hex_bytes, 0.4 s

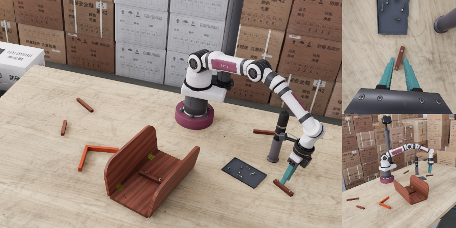R 500 1145 1202, -17 98 3, 67 10 74, 26. Camera 1195, 4 59 81, 100 -7 0

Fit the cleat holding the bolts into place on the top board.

8227FC83C6D07739CBACD
